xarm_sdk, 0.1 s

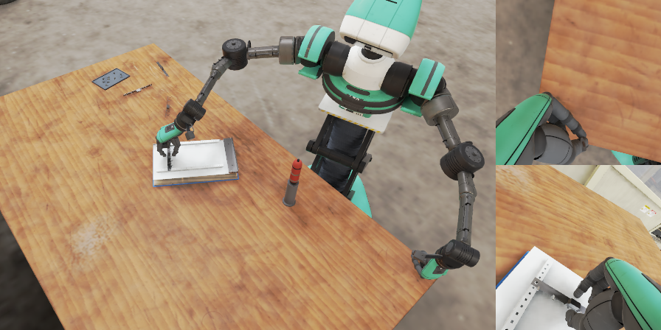R 595 -529 54, 0 0 -100, 59 -81 0, 10, tips 15 29 124, 15 65 126, 7 43 70, -10 41 63, -22 40 57. L 539 387 48, -70 -44 -56, -47 -30 83, 0, tips 15 -41 124, 16 -53 125, 6 -44 70, -10 -41 62, -21 -40 57. Base. Camera 1365 166 1115, -61 -29 -74, -48 87 6
right.set_servo_cartesian([594.5, -528.6, 54.0, -179.8, -0.1, 36.2])
right.set_gripper_position(85)
right.move_thumb(15.1, 29.4, 124.0)
right.move_index(15.0, 64.6, 125.7)
right.move_middle(6.8, 43.4, 69.6)
right.move_ring(-10.0, 40.9, 62.7)
right.move_little(-21.7, 39.9, 57.0)
left.set_servo_cartesian([539.0, 387.2, 48.2, 123.9, -0.1, -57.7])
left.set_gripper_position(0)
left.move_thumb(15.1, -41.4, 123.7)
left.move_index(16.5, -52.6, 125.1)
left.move_middle(6.4, -43.6, 69.8)
left.move_ring(-9.9, -41.0, 62.4)
left.move_little(-21.4, -39.8, 56.6)
base.move(0.0, 0.0, 0.0)

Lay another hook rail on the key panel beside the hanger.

right.set_servo_cartesian([594.8, -528.6, 57.5, -179.8, -0.1, 36.1])
right.set_gripper_position(87)
right.move_thumb(15.2, 28.9, 124.4)
right.move_index(14.9, 64.9, 126.1)
right.move_middle(6.8, 43.4, 70.6)
right.move_ring(-10.0, 40.9, 64.7)
right.move_little(-21.7, 39.9, 58.7)
left.move_thumb(15.6, -42.2, 123.2)
left.move_index(16.3, -51.2, 124.3)
left.move_middle(6.4, -43.6, 69.9)
left.move_little(-21.3, -39.8, 56.7)
